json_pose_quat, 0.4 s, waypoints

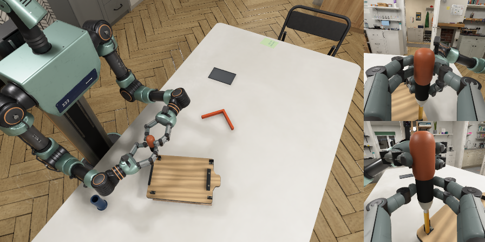R 489 -22 208, 32 95 1, 95 -32 0, 23, tips 0 -19 143, 12 20 145, -12 20 145. L 490 -13 257, 1 -100 -4, -100 -1 1, 27, tips 0 22 145, 12 -23 146, -12 -23 146. Base. Camera 869 -334 1088, -32 46 -83, 86 51 -5
{"right": {"position": [0.489, -0.022, 0.208], "rotation": [0.414, -0.573, -0.408, -0.577], "gripper": 0.023, "thumb": [0.000, -0.019, 0.143], "index": [0.012, 0.020, 0.145], "middle": [-0.012, 0.020, 0.145]}, "left": {"position": [0.490, -0.013, 0.257], "rotation": [0.489, 0.514, -0.505, 0.492], "gripper": 0.027, "thumb": [0.000, 0.022, 0.145], "index": [0.012, -0.023, 0.146], "middle": [-0.012, -0.023, 0.146]}, "base": [0.000, 0.000, 0.000]}

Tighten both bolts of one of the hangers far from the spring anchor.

{"right": {"position": [0.489, -0.022, 0.202], "gripper": 0.008, "thumb": [0.000, 0.007, 0.131], "index": [0.012, -0.002, 0.136], "middle": [-0.012, -0.002, 0.136]}, "left": {"position": [0.490, -0.013, 0.252], "gripper": 0.013, "thumb": [0.000, -0.010, 0.130], "index": [0.012, 0.006, 0.133], "middle": [-0.012, 0.004, 0.134]}}
